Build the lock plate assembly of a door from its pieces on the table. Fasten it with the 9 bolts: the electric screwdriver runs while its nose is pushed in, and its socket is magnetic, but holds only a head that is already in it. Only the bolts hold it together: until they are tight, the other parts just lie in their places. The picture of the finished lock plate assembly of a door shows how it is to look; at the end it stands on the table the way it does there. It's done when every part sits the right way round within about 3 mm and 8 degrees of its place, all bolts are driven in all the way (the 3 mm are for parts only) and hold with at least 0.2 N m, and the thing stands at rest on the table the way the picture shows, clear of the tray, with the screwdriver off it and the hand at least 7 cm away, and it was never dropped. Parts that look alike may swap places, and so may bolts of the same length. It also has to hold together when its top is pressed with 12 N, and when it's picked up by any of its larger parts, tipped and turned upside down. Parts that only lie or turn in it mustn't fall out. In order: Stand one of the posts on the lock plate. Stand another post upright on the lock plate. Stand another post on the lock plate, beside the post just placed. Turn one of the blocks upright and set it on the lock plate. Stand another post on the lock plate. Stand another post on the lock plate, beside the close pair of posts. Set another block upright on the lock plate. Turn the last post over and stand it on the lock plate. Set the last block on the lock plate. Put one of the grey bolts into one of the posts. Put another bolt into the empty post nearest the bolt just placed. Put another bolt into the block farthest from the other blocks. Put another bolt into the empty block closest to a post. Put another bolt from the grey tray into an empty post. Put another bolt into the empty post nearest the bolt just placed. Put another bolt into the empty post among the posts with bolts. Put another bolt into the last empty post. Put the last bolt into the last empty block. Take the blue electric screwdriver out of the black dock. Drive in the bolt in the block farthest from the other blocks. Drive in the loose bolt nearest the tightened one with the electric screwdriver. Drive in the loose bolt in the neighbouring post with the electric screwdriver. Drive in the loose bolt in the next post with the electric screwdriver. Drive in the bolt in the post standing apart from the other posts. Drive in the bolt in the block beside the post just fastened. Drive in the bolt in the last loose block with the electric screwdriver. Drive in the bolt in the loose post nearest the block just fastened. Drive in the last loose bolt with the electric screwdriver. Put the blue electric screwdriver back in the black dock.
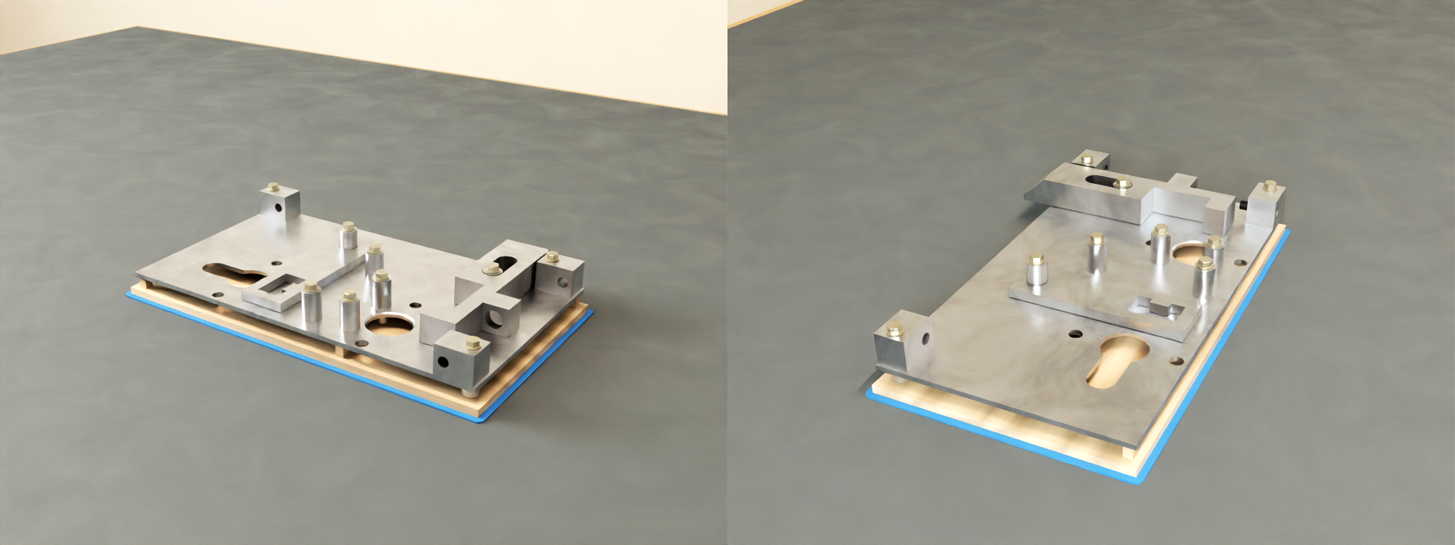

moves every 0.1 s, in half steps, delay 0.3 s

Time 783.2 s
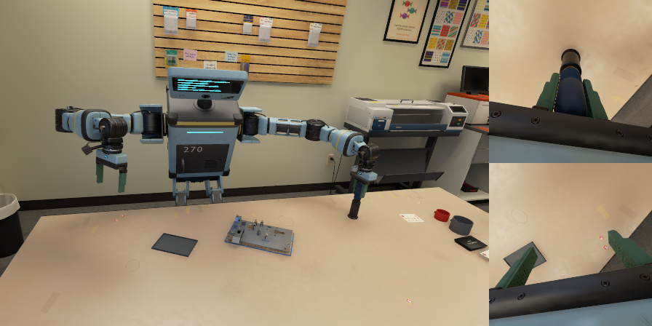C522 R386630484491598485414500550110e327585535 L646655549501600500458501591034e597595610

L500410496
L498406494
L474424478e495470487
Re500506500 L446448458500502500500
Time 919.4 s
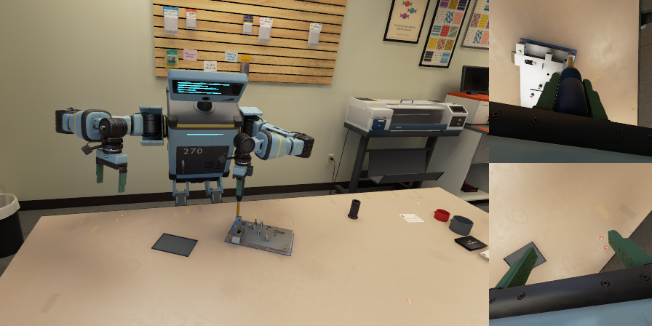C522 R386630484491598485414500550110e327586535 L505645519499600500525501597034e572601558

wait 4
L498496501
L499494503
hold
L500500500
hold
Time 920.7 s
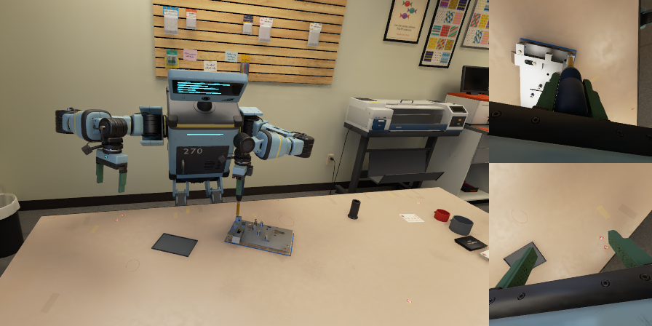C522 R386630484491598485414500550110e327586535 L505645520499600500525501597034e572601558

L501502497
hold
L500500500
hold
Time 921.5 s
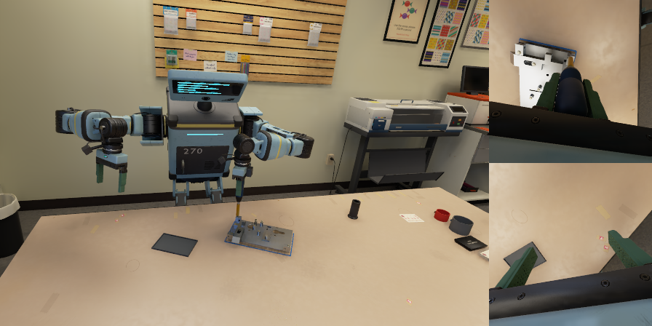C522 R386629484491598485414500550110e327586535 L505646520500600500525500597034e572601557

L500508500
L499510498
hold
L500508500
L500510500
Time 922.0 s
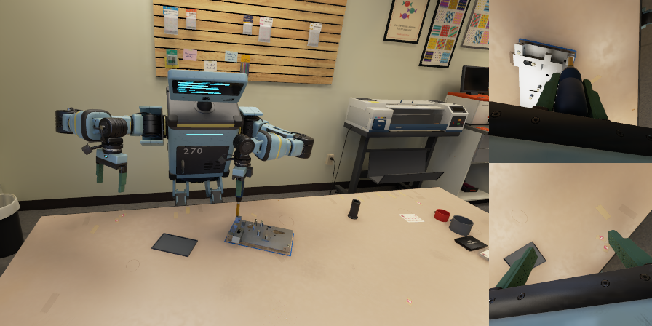C522 R386629484491598485414500550110e327586535 L505647520500600500525500597034e572601558

hold
hold
L499508498
L499510498
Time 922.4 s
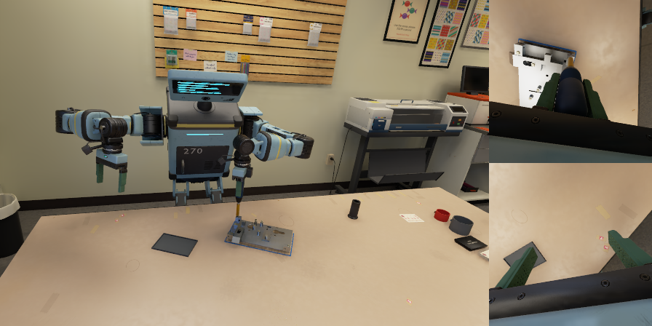C522 R386629484491598485414500550110e327586535 L505647520500600500525500597034e571602557

hold
hold
hold
hold
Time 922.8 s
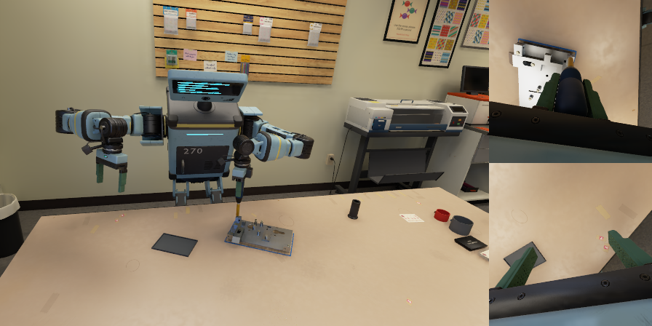C522 R386629484491598485414500550110e327586535 L505647520500600500525500597034e571602557

hold
hold
hold
L500508500
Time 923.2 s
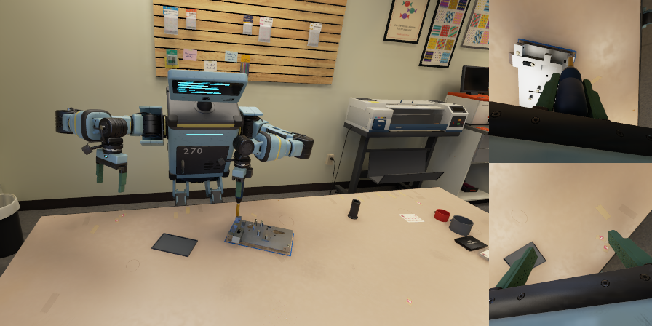C522 R386629484491598485414500550110e327586535 L505647520500600500525500597034e571602557

hold
L500510500
hold
hold
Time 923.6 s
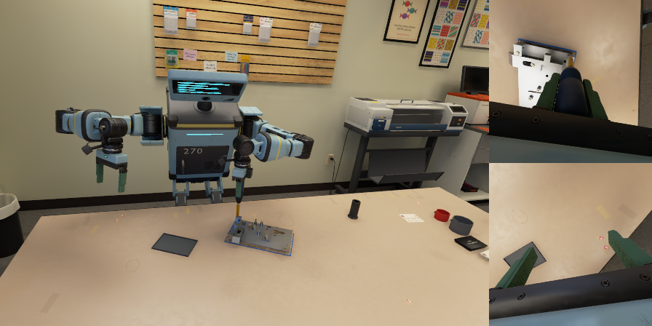C522 R386629484491598485414500550110e327586535 L505648520500600500525500597034e571602557

L499508498
L499510498
hold
hold
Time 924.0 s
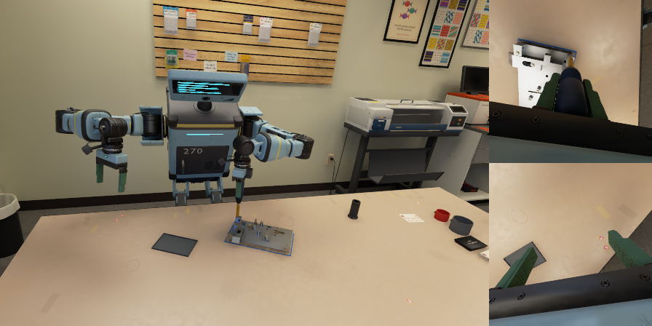C522 R386629484491598485414500550110e327586535 L505648520500600500525500597034e572602558

L500510500
hold
hold
hold
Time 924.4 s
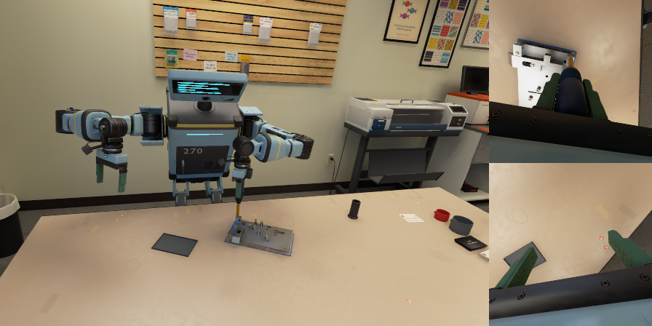C522 R386629484491598485414500550110e327586535 L505648520500600500525500597034e571602557

L499510498
hold
hold
hold
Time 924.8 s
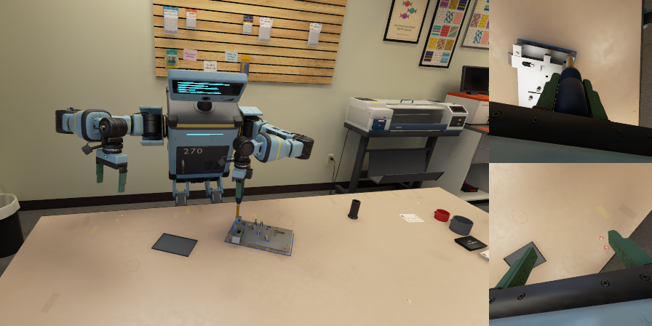C522 R386629484491598485414500550110e327586535 L505648520500600500525500597034e572603558

L500510500
hold
hold
hold
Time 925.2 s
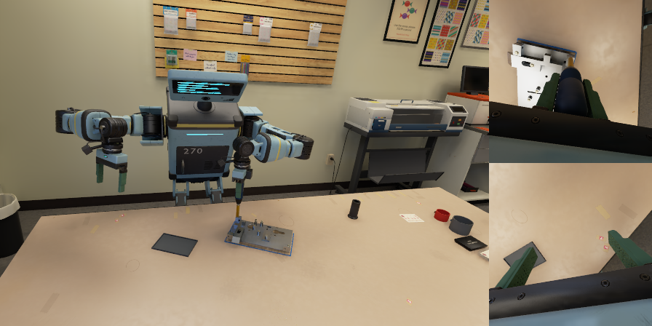C522 R386629484491598485414500550110e327586535 L505649520500600500525500597034e571603557

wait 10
L500502500
L502490499
L510472498
L521456494
L547450484
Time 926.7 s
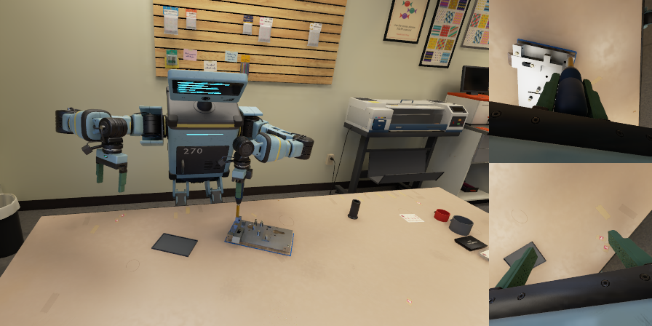C522 R386629484491598485414500550110e327586535 L505648520500600500525500597034e571603558

L569460474
L575476472
L564492476
L543502484500500500500
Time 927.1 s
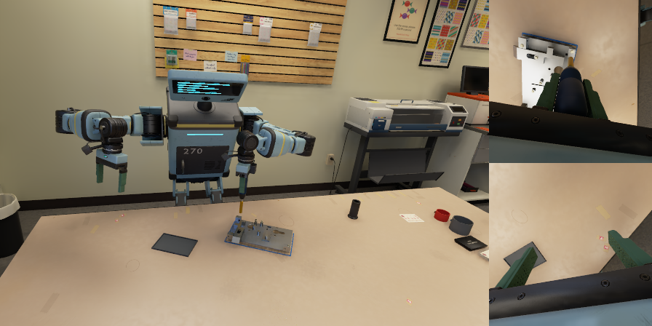C522 R386629484491598485414500550110e327586535 L510641518499600499525501597034e574599560

L522508492
hold
L502502499
hold
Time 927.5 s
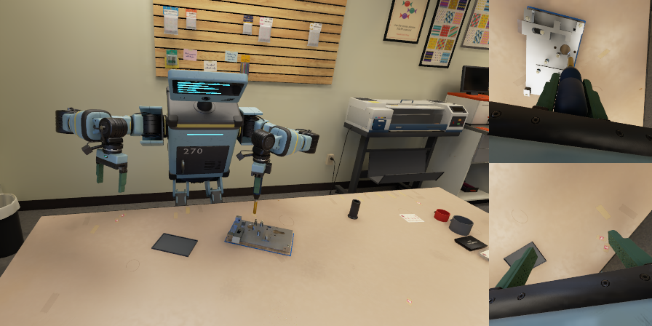C522 R386629484491598485414500550110e327586535 L523638513499600500525500597034e579598565

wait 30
L500500500
L502504499
L504508499
L502508499
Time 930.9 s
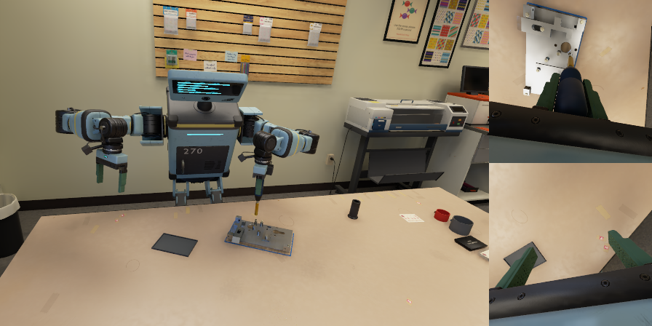C522 R386630484491598485414500550110e327586535 L525639513499600500525500597034e579599566

L500508500
L497508499
L498508501
L498508501
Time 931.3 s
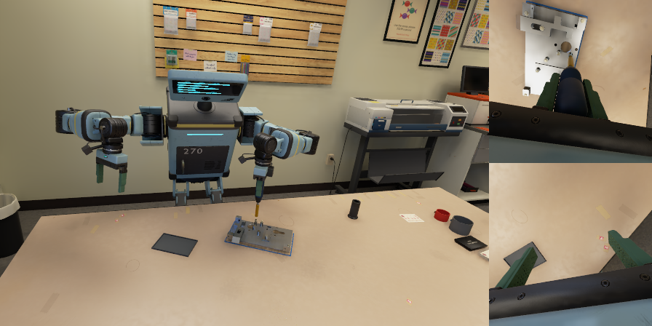C522 R386630484491598485414500550110e327586535 L525641512499600500525500597034e579600566

L500508500
hold
L500502500
hold
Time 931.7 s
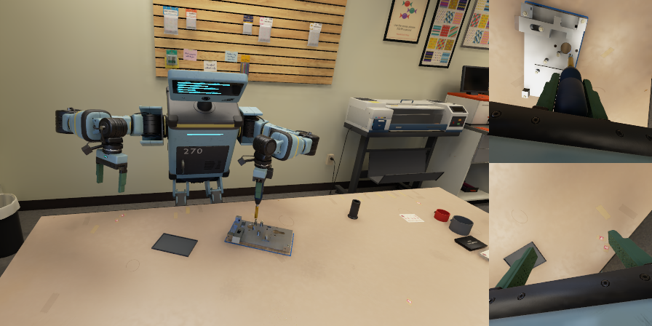C522 R386630484491598485414500550110e327586535 L525643512499600500525500597034e579601566

L500500500
hold
hold
hold
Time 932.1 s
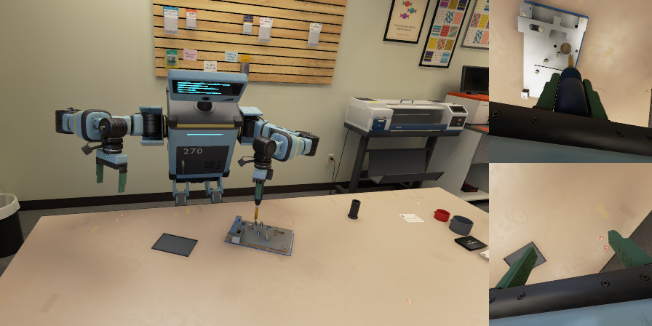C522 R386630484491598485414500550110e327586535 L525644512499600500525500597034e579601566

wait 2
L501500502
L501502502
L501504502
hold
L499502503
hold
L500498500
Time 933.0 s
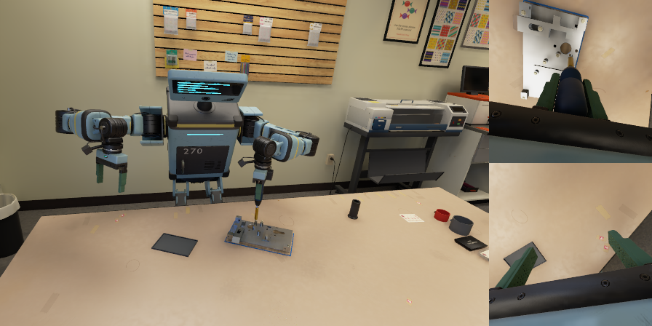C522 R386630484491598485414500550110e327586535 L525645512499600500525500597034e579602566

hold
hold
hold
hold
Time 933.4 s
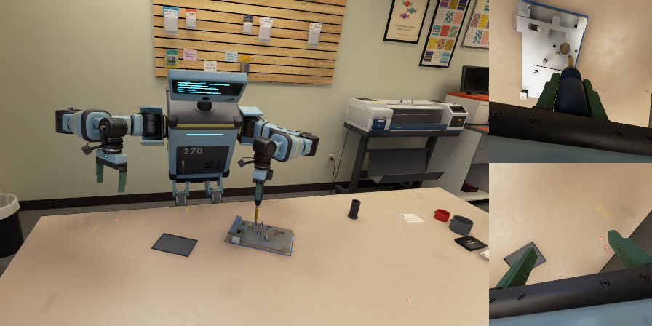C522 R386630484491598485414500550110e327586535 L525645513499600500525500597034e580602566

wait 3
L500496500
hold
L501496497
L501498497
L502500499
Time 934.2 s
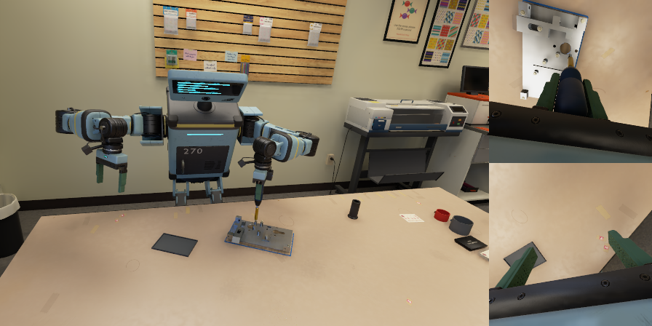C522 R386630484491598485414500550110e327586535 L525645513499600500525500597034e580602566

L501502502
L500502500
L500502500
hold
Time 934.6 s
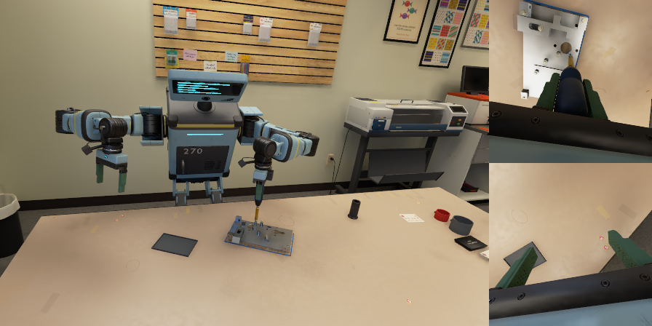C522 R386630484491598485414500550110e327586535 L525645512499600500525500597034e579602566

L500498500
hold
hold
hold
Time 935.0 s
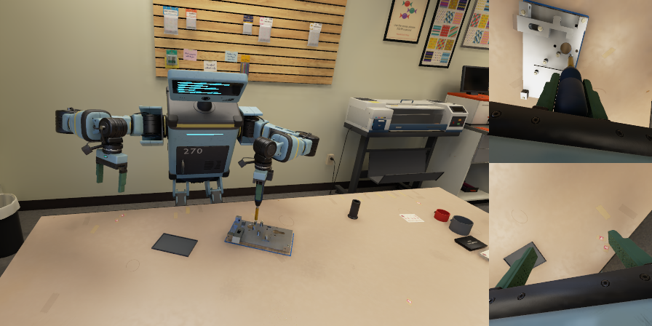C522 R386630484491598485414500550110e327586535 L525645512499600500525501597034e580602566

hold
hold
hold
L500496500
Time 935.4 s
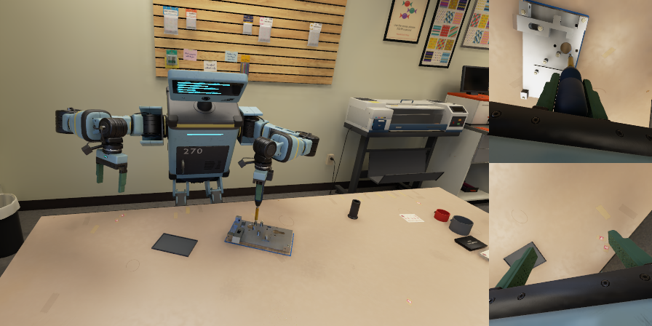C522 R386630484491598485414500550110e327586535 L525645512499600500525500597034e579602566

L498494501
L498494501
hold
L500500500
L500502500
L501502502
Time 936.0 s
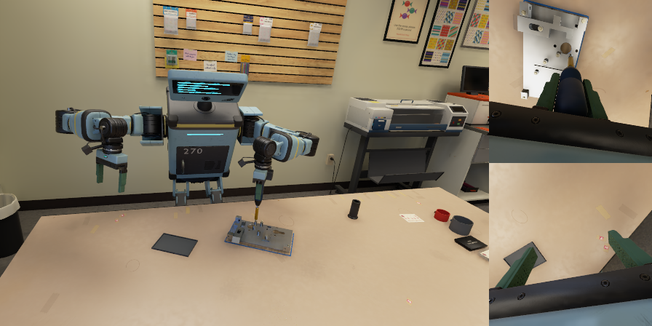C522 R386630484491598485414500550110e327586535 L525645512499600500525500597034e579602566

L501502502
L501502502
L498504501
L500498500
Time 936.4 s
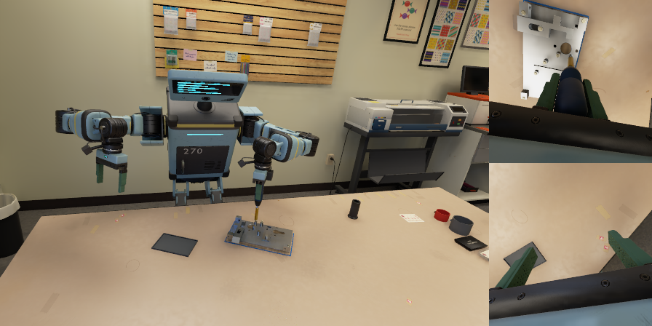C522 R386630484491598485414500550110e327586535 L525645512499600500525500597034e579602566

hold
hold
hold
hold
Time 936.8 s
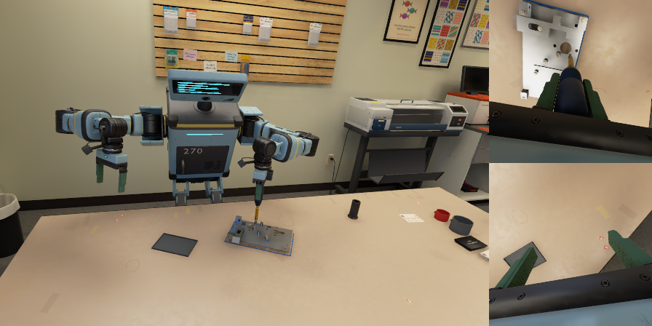C522 R386630484491598485414500550110e327586535 L525645513500600500525500597034e579602566

hold
hold
L500502500
L500508500
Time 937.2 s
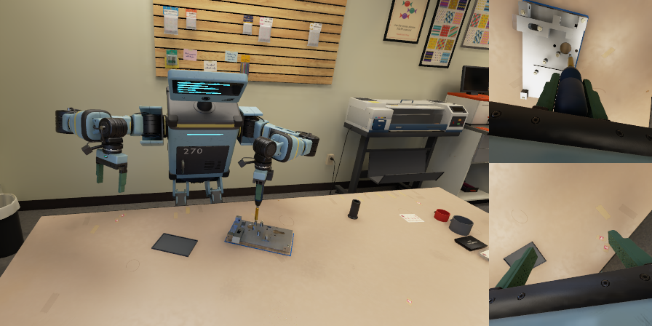C522 R386630484491598485414500550110e327586535 L525645512499600500525500597034e580602566

L500512500
L501512502
L501510502
L501510502
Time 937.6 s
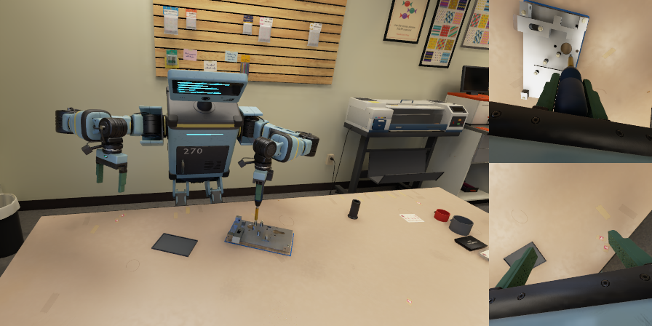C522 R386629484491598485414500550110e327586535 L525646512499600499525501597034e580602566

hold
L500508500
L500510500
hold
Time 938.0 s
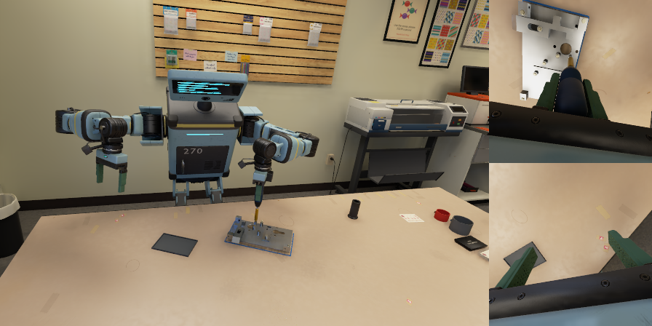C522 R386630484491598485414500550110e327586535 L525647512499600500525501597034e580603566

L500510500
hold
L500510500
hold
